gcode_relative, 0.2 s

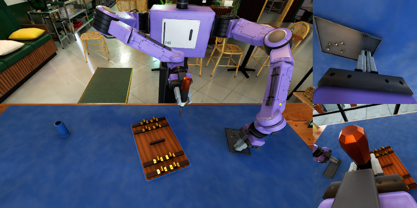R 516 29 230, 84 23 -49, 26 -97 0, 35. L 581 317 18, 1 -19 -98, 100 5 0, 5. Base. Camera 989 -58 634, -74 -5 -68, -9 100 2

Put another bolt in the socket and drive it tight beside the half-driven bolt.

T1 G91 G1 X0.0 Y0.0 Z0.0 A0.0 B0.0 C0.0 S26.1
T2 G91 G1 X0.5 Y1.8 Z0.4 A0.0 B0.0 C0.0 S7.5
